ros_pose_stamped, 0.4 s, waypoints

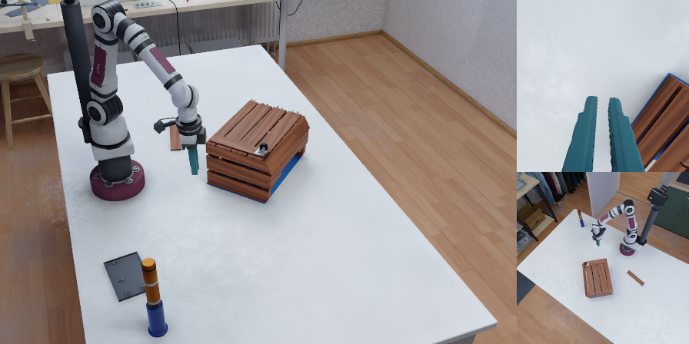R 204 -226 179, 7 4 -100, 39 92 6, 11. Camera -82 -1475 1144, 28 74 -61, 94 -35 2
pose: {position: {x: 0.2036, y: -0.2264, z: 0.1793}, orientation: {x: 0.201, y: 0.979, z: 0.027, w: 0.028}}
gripper: {position: 0.0113}

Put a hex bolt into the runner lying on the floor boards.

pose: {position: {x: 0.0660, y: -0.3042, z: 0.1239}, orientation: {x: 0.073, y: 0.996, z: 0.041, w: 0.011}}
